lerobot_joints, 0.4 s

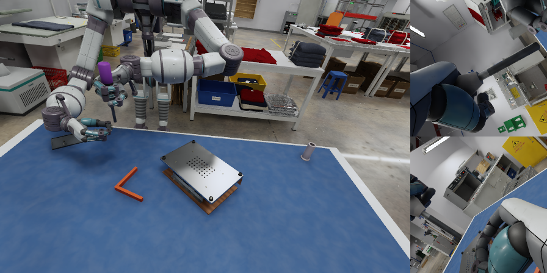R joints 33 15 -24 75 105 -56 6, 697 53 981, -35 93 -7, 94 35 -1, 0, tips 24 49 133, 28 65 135, 9 54 83. L joints 69 41 -83 114 -26 -72 7, 762 125 1155, 80 60 -2, -60 80 -8, 0, tips 48 -74 129, 29 -47 85, 8 -47 83. Torso joints 567. Base. Camera 1327 406 1461, -80 2 -60, -5 99 10
{"right_j1.pos": 33.4, "right_j2.pos": 14.9, "right_j3.pos": -23.8, "right_j4.pos": 75.2, "right_j5.pos": 105.5, "right_j6.pos": -55.8, "right_j7.pos": 6.2, "right_grip.pos": 0, "right_thumb_x.pos": 24.3, "right_thumb_y.pos": 49.2, "right_thumb_z.pos": 132.8, "right_index_x.pos": 27.9, "right_index_y.pos": 64.6, "right_index_z.pos": 135.1, "right_middle_x.pos": 9.1, "right_middle_y.pos": 54.4, "right_middle_z.pos": 83.1, "left_j1.pos": 69.1, "left_j2.pos": 40.5, "left_j3.pos": -82.9, "left_j4.pos": 113.6, "left_j5.pos": -26.5, "left_j6.pos": -72.2, "left_j7.pos": 7.1, "left_grip.pos": 0, "left_thumb_x.pos": 47.9, "left_thumb_y.pos": -74.2, "left_thumb_z.pos": 129.2, "left_index_x.pos": 29.2, "left_index_y.pos": -47.0, "left_index_z.pos": 85.3, "left_middle_x.pos": 7.5, "left_middle_y.pos": -46.9, "left_middle_z.pos": 83.2, "t1.pos": 567.4, "forward.pos": 0.0, "left.pos": 0.0, "turn_left.pos": 0.0}

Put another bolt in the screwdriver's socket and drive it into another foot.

{"right_j1.pos": 36.4, "right_j2.pos": 11.5, "right_j3.pos": -23.1, "right_j4.pos": 67.7, "right_j5.pos": 109.8, "right_j6.pos": -61.6, "right_j7.pos": 1.8, "right_grip.pos": 0, "right_thumb_x.pos": 24.3, "right_thumb_y.pos": 51.7, "right_thumb_z.pos": 131.5, "right_index_x.pos": 28.7, "right_index_y.pos": 62.3, "right_index_z.pos": 133.2, "right_middle_x.pos": 9.0, "right_middle_y.pos": 54.4, "right_middle_z.pos": 83.2, "left_j1.pos": 68.5, "left_j2.pos": 39.7, "left_j3.pos": -82.8, "left_j4.pos": 113.8, "left_j5.pos": -26.5, "left_j6.pos": -73.0, "left_j7.pos": 7.1, "left_grip.pos": 0, "left_thumb_x.pos": 46.2, "left_thumb_y.pos": -77.9, "left_thumb_z.pos": 127.5, "left_index_x.pos": 30.4, "left_index_y.pos": -56.9, "left_index_z.pos": 71.3, "left_middle_x.pos": 8.4, "left_middle_y.pos": -56.9, "left_middle_z.pos": 72.2, "t1.pos": 567.6, "forward.pos": 0.0, "left.pos": -0.1, "turn_left.pos": 0.0}
